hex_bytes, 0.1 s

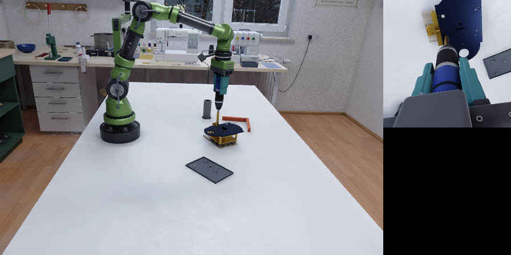R 129 345 1160, 0 100 -1, 49 -1 -87, 35. Camera 571, 2 41 91, 100 -4 0

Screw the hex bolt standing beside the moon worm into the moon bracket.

80D7F380B800800800FFF
